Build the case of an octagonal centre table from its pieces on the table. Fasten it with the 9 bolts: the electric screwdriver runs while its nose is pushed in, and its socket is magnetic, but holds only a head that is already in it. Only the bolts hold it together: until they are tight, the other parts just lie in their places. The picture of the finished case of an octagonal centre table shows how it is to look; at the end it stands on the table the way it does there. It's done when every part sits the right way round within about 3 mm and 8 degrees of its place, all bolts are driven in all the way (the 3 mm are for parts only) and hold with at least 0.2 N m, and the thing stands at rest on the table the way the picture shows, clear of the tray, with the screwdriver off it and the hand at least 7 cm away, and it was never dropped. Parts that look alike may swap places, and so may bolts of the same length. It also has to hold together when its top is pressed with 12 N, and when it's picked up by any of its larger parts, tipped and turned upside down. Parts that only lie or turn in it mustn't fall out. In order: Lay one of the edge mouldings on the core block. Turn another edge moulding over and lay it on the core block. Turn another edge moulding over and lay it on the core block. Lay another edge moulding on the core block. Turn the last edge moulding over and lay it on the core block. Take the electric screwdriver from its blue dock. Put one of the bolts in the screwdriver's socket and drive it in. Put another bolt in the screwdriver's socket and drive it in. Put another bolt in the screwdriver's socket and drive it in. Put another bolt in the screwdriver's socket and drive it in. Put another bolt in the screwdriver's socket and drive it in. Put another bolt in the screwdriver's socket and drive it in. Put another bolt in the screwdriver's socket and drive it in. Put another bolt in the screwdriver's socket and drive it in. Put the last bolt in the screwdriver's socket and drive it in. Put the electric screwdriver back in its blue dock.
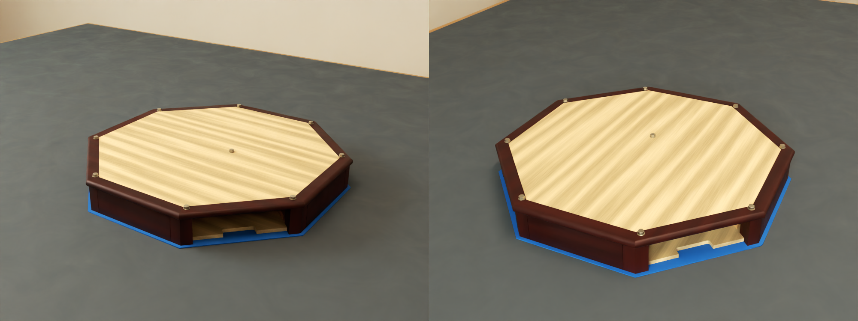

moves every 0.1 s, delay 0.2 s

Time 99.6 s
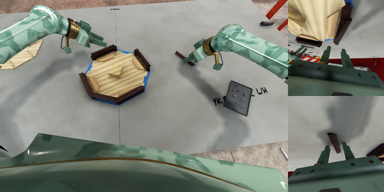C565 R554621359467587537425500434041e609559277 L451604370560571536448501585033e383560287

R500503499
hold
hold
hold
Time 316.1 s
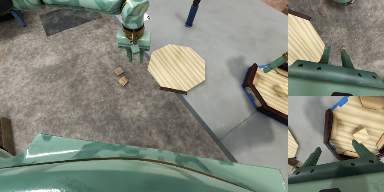C565 R631598320491600502598509483100e632548246 L491601338499600500401499514034e425527315

B520495500
B520495500
B520495499
B518495499
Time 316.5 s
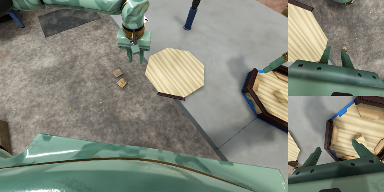C565 R631599320491600502598509483100e632548247 L491601338499600500401499514034e425527315

B516495500
R500499499 B512496500
B508498500
hold
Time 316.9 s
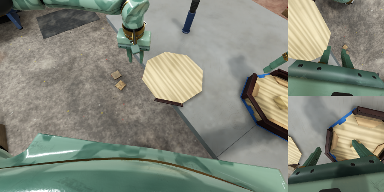C565 R631599320491600502598509483100e632548247 L491601338499600500401499514034e425527315

hold
hold
hold
hold
